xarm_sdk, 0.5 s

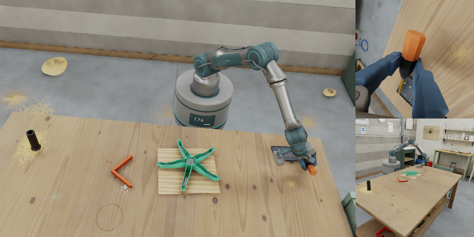R 506 500 52, -4 48 -88, 23 -85 -47, 31. Base. Camera 1503 -129 1283, -71 -1 -70, -6 100 6
arm.set_servo_cartesian([506.3, 500.0, 51.8, -151.7, -4.5, 12.8])
arm.set_gripper_position(293)
base.move(0.0, 0.0, 0.0)

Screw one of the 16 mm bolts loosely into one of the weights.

arm.set_servo_cartesian([507.4, 499.5, 58.1, -151.6, -4.4, 12.7])
arm.set_gripper_position(206)
base.move(0.0, 0.2, 0.0)
